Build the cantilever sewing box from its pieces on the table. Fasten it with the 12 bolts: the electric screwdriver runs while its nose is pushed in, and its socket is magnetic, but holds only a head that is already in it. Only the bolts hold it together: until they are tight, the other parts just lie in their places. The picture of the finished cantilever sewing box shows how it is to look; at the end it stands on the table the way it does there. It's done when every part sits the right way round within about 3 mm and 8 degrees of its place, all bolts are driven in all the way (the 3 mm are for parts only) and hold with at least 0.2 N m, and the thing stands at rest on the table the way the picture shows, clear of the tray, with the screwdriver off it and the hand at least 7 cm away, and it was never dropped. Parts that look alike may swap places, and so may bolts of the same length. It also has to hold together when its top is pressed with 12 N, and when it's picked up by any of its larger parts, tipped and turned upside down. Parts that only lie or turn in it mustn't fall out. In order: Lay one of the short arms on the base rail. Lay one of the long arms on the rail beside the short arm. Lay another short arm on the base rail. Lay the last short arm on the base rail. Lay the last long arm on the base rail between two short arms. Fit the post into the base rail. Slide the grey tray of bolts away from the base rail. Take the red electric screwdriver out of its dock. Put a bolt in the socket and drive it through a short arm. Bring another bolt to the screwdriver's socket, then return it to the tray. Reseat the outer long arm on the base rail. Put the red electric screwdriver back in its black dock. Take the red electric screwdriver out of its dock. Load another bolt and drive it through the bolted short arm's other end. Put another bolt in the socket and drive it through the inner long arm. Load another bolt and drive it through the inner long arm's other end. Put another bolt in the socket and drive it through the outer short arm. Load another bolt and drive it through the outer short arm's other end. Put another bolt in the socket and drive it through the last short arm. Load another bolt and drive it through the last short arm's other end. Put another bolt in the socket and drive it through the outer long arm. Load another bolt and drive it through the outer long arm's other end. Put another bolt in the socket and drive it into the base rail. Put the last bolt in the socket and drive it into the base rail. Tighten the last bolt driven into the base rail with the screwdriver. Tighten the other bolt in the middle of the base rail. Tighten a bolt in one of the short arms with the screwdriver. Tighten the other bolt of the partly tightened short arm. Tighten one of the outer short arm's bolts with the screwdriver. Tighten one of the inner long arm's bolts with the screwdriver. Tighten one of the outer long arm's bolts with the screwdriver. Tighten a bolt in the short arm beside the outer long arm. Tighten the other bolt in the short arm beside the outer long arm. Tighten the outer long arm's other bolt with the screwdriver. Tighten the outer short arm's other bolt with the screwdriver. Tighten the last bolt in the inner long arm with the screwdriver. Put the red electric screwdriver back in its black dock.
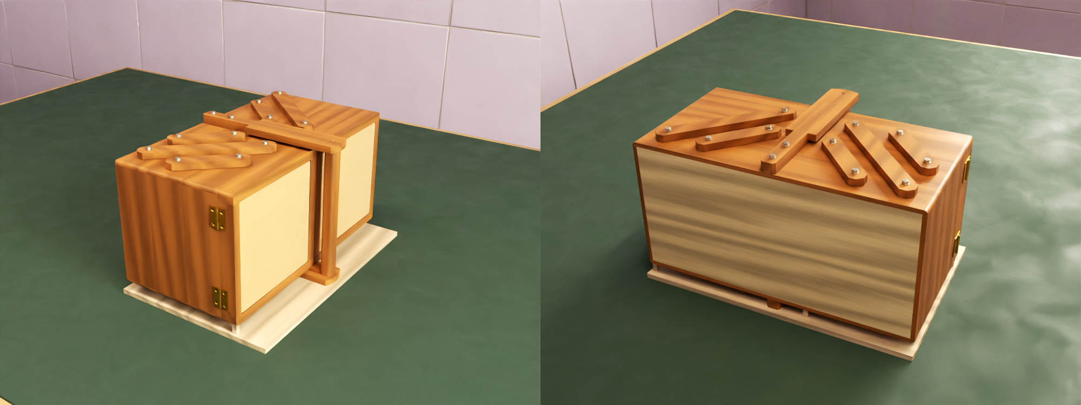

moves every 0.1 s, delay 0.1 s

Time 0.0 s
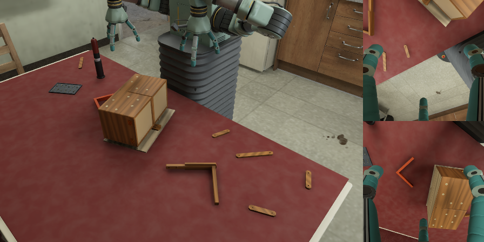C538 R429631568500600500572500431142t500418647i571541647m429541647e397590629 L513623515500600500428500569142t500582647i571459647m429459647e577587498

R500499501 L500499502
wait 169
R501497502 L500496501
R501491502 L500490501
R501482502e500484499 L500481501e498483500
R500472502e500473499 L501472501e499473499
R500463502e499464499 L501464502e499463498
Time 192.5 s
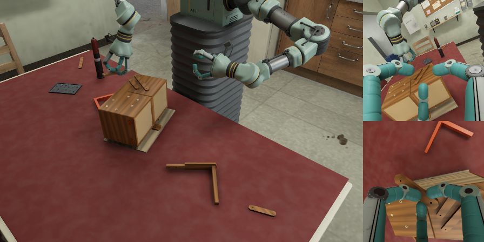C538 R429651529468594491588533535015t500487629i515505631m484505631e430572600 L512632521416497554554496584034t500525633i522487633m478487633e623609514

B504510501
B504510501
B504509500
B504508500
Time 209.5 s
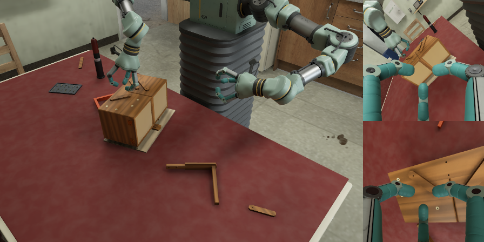C538 R438654506468594491588533535034t500475633i521513633m478513633e439574576 L532640486421523557562523575034t500525633i522487633m478487633e635606489

L525517471477508490500
L526518469478509489500
L526517469478509488500
L528517468478509488500
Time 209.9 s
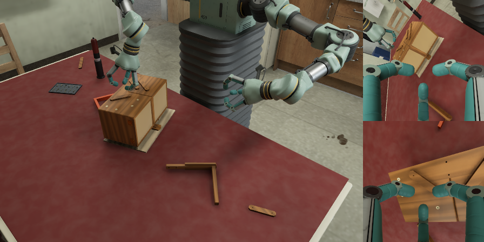C538 R438654506468594491588533535034t500475633i521513633m478512632e440574576 L539646477429543556570534563034t500525633i522487633m478487633e634604488

L530516467479509487500
L532516467480509486500
L533516467481509485500
L534518467481510484500
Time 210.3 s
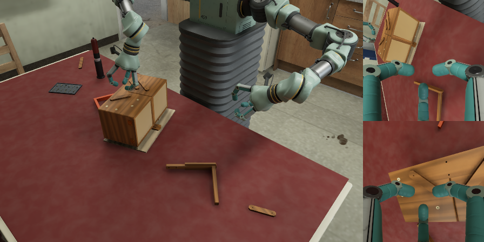C538 R438654506468594491588533535034t500475633i521513633m478512632e440574576 L548652466440563550579537548034t500525633i522487633m478487633e632604487

L535520466482510483500
L535523465482510482500
L535526465483509481500
L535528466483509481500
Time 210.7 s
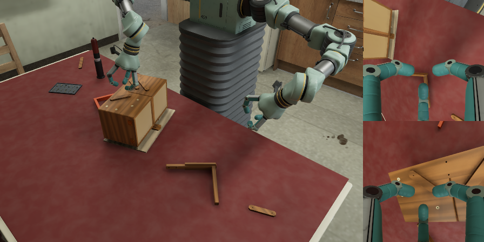C538 R438654506468594491588533535034t500475633i521513633m478512632e440574576 L560660454459582540590530531034t500525633i522487633m478487633e628603484

L536529467484509480500
L538529467485509480500
L539529466486508479500
L540529465486508478500
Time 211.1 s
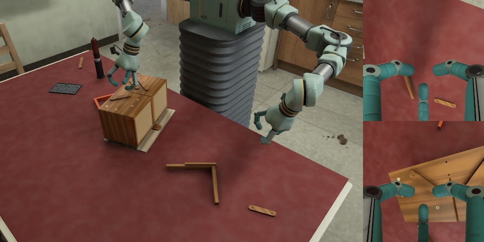C538 R438654506468594491588533535034t500475633i521513633m478512632e440574576 L570668444477592530596518520034t500525633i522487633m478487633e625604483

L540528465487507478500
L541528466488507477500
L541527467488506477500
L541526468489506476500
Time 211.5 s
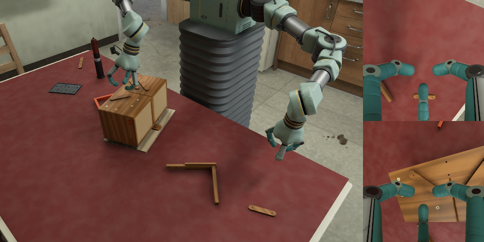C538 R438654506468594491588533535034t500475633i521513633m478512632e440574576 L582678433499598518599498512034t500525633i522487633m478487633e620605481

L540525469489505477500
L535522473491504480500
L528518479493503484500
L519512486495502489500
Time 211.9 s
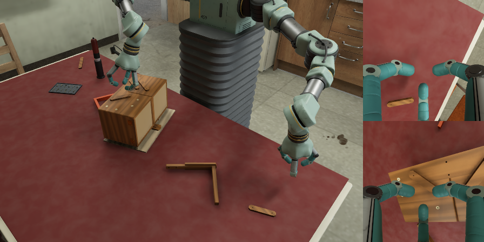C538 R438654506468594491588533535034t500475633i521513633m478512632e440574576 L595686422523597507597477508034t500525633i522487633m478487633e613609478

L511506493
hold
hold
hold
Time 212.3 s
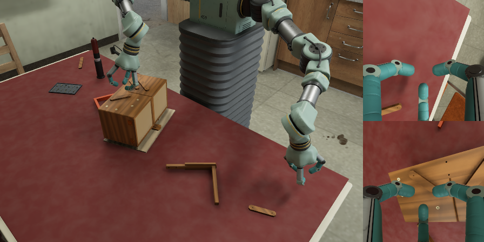C538 R438654506468594491588533535034t500475633i521513633m478512632e440574576 L600689418532595503594468507034t500525633i522487633m478487633e610611478

hold
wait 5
B499504500
B497513500
B493526500
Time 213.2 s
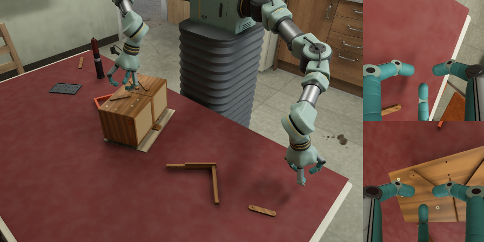C538 R438654506468594491588533535034t500475633i521513633m478512632e440574576 L600689418532595502594468507034t500525633i522487633m478487633e610611477

B490538500
B487548499
B486554499
B486556500
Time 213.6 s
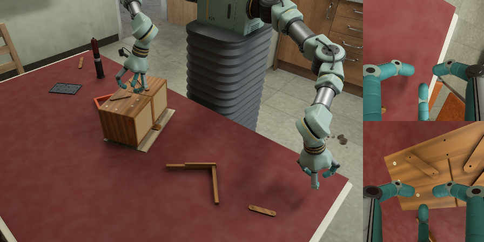C538 R450654500469595491588533535034t500475633i521513633m478512632e452574569 L612689411532595502594468507034t500525633i522487633m478487633e622611471

B487552500
B489545500
B491536499
B494524500
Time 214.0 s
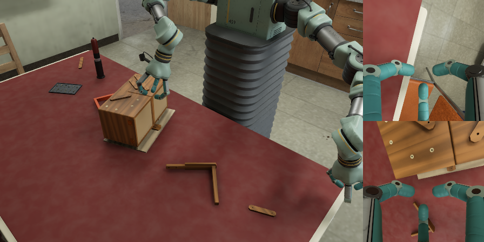C538 R470653488468594492588533535034t500475633i521513633m478512632e471574559 L631690400532595503595468507034t500525633i522487633m478487633e641611460

B497510499
B499501491
B500499476
B500500459
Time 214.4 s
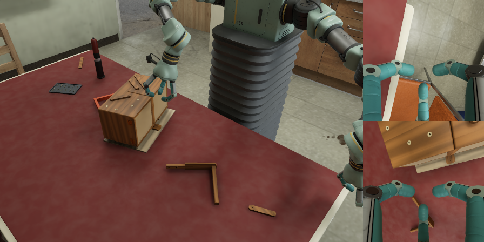C538 R474653486468594492588533534034t500475633i521513633m478512632e475574557 L635690397532595502595468506034t500525633i522487633m478487633e646610457

B500500444
B500500433
B500500427
B500500424
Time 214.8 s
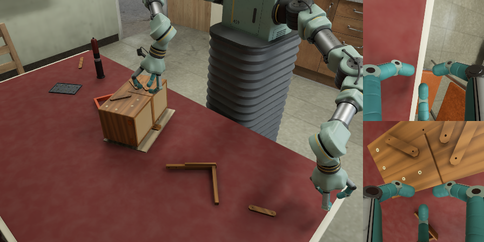C538 R460654504467594496592533521034t500475633i521513633m478512632e473574573 L607689392532595498594468493034t500525633i522487633m478487633e626611450

B500500426
B500500432
B500500442
B500500456
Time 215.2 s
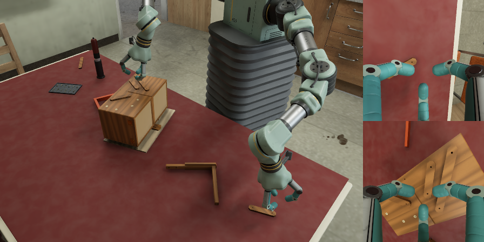C538 R445654534467594503595533500034t500475633i521513633m478512632e472574601 L563689393531595490590468472034t500525633i522487633m478487633e592611444

B500500472
hold
hold
hold
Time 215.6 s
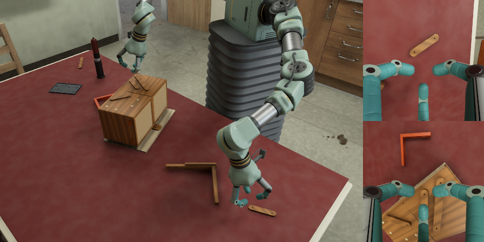C538 R442654544468594506594533494034t500475633i521513633m478512632e473574606 L550689395530595488588468466034t500525633i522487633m478487633e585611444

hold
hold
hold
hold
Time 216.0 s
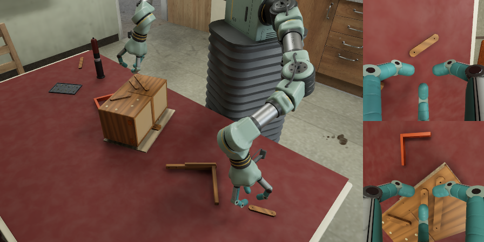C538 R442654543468594506594533494034t500475633i521513633m478512632e473574606 L550689395530595488588468466034t500525633i522487633m478487633e585611444

hold
hold
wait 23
L502500502
L506507504
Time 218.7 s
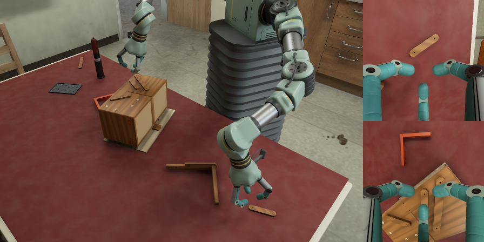C538 R442654543468594506594533494034t500475633i521513633m478512632e473574606 L550689395530595488588468466034t500525633i522487633m478487633e585611444

L512518505
L521532508
L526540509
L525541509
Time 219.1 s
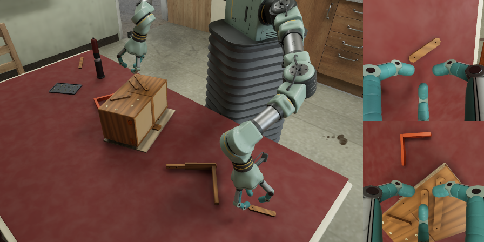C538 R442654543468594506594533494034t500475633i521513633m478512632e473574606 L555697396530595488588468466034t500525633i522487633m478487633e588614445

L518535507
L511526505
L506519504t500499500i499501500m501501500
L503512503t500496499i496502498m504503498
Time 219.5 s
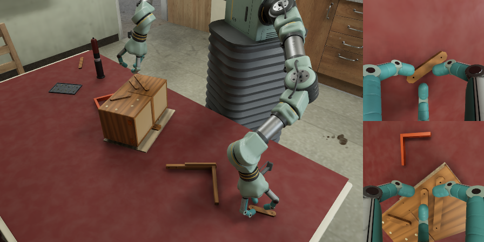C538 R442654543468594506594533494034t500475633i521513633m478512632e473574606 L559707397530595489588468466034t500525633i522487633m478487633e590619446

L502507502t500494497i493504496m507504496
Lt500493497i491505495m509505495
Lt500502501i502499501m498499501
Li504497503m496497503
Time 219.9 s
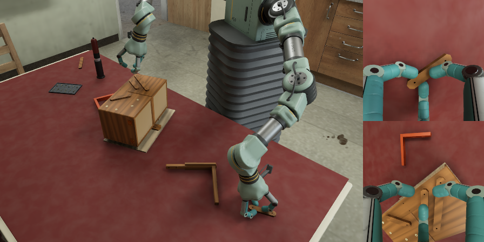C538 R442654544468594506594533494034t500475633i521513633m478512632e473574606 L560709397530595489588468466021t500519630i516491630m484491630e589620446

Lt500500502i503498503m497498503
L500499501t500499500i499500501m501500501
Lt500496498i495502499m505502499
Lt500494497i492505496m508505496
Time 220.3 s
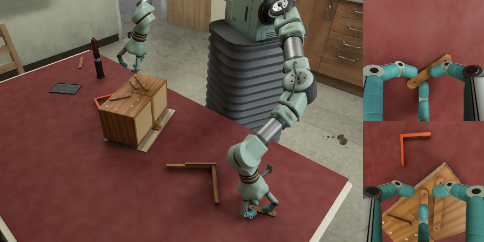C538 R442654544468594506594533494034t500475633i521513633m478512632e473574606 L560709397530595488588468466023t500520632i517491631m484491631e589620446

Li492504496m508504496
hold
Lt500503503i501496502m499496502
Lt500503502i499497501m501497501
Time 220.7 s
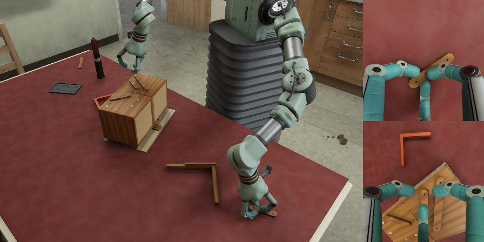C538 R442654543468594506594533494034t500475633i521513633m478512632e473574606 L559709397530595489588468466017t500515629i516494630m484494630e589620446

Lt500500501i496500499m504500499
Lt500496498i492503497m508503497
Lt500495498i492503496m508503496
hold
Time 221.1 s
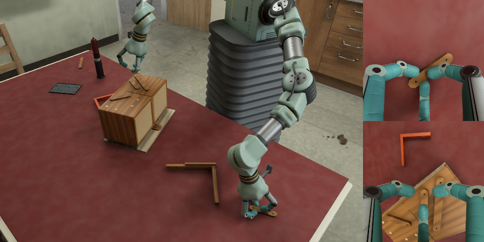C538 R442653544468594506594533494034t500475633i521513633m478512632e473574606 L560709397530595488588468466017t500515630i516493631m484493631e589620446

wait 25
L501498501
R500497507 L501496501
R499495514 L501492501
R498492529501501501500 L501483502
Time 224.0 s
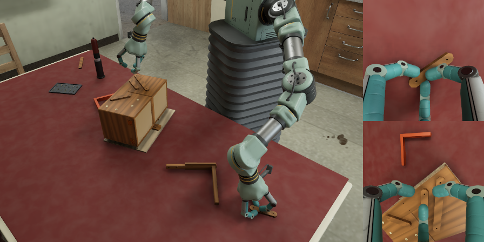C538 R442654544468594506594533494034t500475633i521513633m478512632e473574606 L560709397530595489588468466015t500512629i516494631m484494631e589620446

R496490542502501501500 L499473503
R496488555503501501500 L494466506500503500500
R496486561503501501500 L486463510501506501500
R497485565 L475466516503512502500
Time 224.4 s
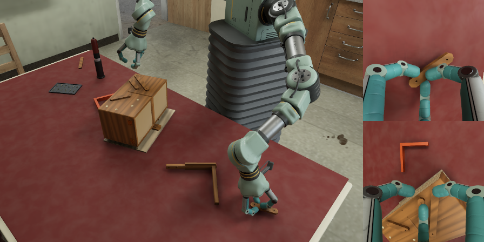C538 R441651555467594508594534494034t500475633i521513633m478512632e471569619 L559702398530595488588468465015t500512629i516494631m484494631e592615444

R499483565502501501500 L465470521505518503500
R502483566 L457475526505522503500
R504483567502501500500 L452478528506525503500
R506483567 L450480530505525503500
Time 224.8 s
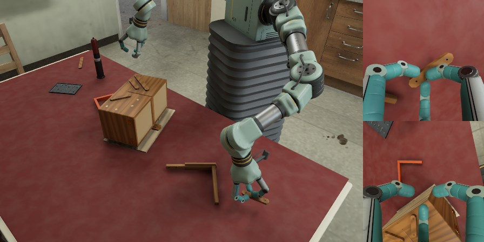C538 R440647572466594509594535494034t500475633i521513633m478512632e471565632 L550694402526596488583471452015t500512629i516494631m484494631e592612444

R508484567 L450480530505526503500
R511485566500500499500 L450480532505526504500
R514486565499500499500 L450479533504526504500
R516486565 L451479534504526504500
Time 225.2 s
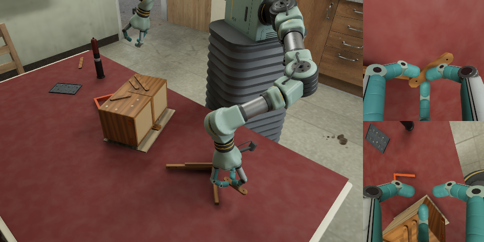C538 R443642594466593510594535494034t500475633i521513633m478512632e475560656 L533688412519597487565478428015t500512629i516494631m484494631e585610444

R517487565498499499500e523504569 L452479535503526504500
R517488563497499499500 L453479534503527503500
R517490560497499499500e527517567 L454479534502527503500
R515492549497499499500 L454478534502527503500
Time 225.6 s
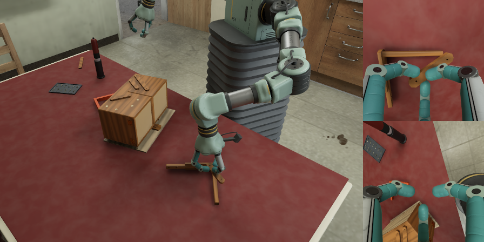C538 R447638611467594508594534494034t500475633i521513633m478512632e481561672 L521683421512598486547482414015t500512629i516494631m484494631e581609445

R512495536e518519540 L454478534502526503500
R508497521 L454479534502526504500
L455480534501526503500
R502498504 L456480534500527504500
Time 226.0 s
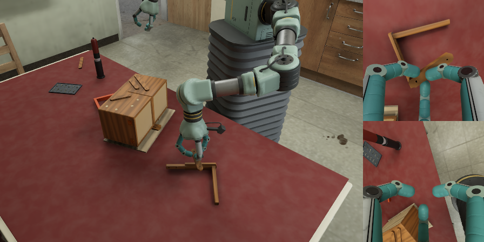C538 R451637623467594505594533494034t500475633i521513633m478512632e488566687 L507677431505599486522485404015t500512629i516494631m484494631e573607446

L457479535500527503500
L458479536500527504500
L458478537499527503500
L458478538499527503500
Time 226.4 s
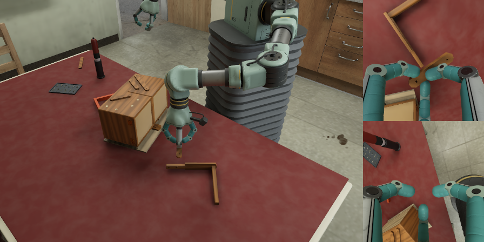C538 R451637624467594505594533494034t500475633i521513633m478512632e489567688 L493672441498599486496486401015t500512629i516494631m484494631e565605449

L458478538498526503500
L459478538498526503500
L459479538498526503500
L460479538497527503500
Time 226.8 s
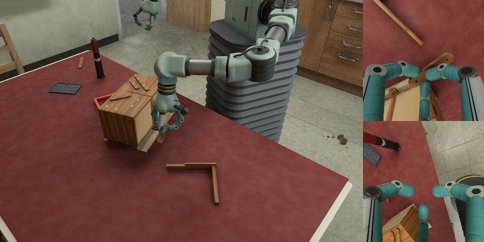C538 R451637624467594506594533494034t500475633i521513633m478512632e489566688 L480666453491599486469484406015t500512629i516494631m484494631e555602452

L501499500500500500500
L514504489
hold
hold
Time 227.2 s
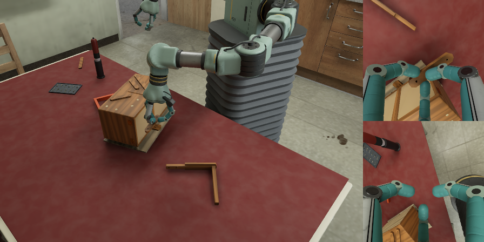C538 R451637625467594505594533494034t500475633i521513633m478512632e489566688 L475663458489598486459482411015t500512629i516494631m484494631e551600454

hold
hold
hold
hold
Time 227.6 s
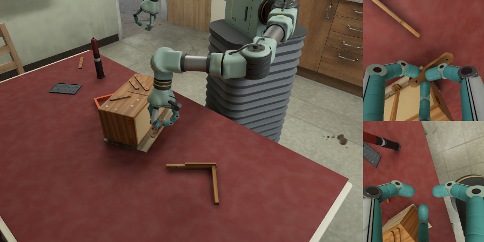C538 R451637624467594506594533494034t500475633i521513633m478512632e489566688 L477664455490598486463483409015t500512629i516494631m484494631e553601453

hold
hold
L494496505500504501500
R502499500 L485493511499510501500
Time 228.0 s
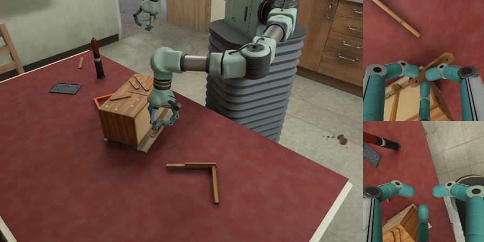C538 R451637624467594506594533494034t500475633i521513633m478512632e489566688 L477664456490598486463483409015t500512629i516494631m484494631e553601453

L474488521498517502500
L468483529497522503500
L464480536497524503500
L464479539496525503500
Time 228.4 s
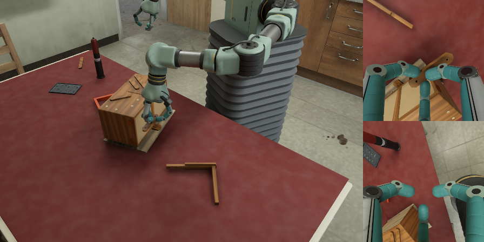C538 R452637624467594506594533494034t500475633i521513633m478512632e489566688 L470661461486598486449481416015t500512629i516494631m484494631e549600456

L464481539496526503500
R501499500 L465483538495526503500
L465487538495526503500
L465490539495526503500
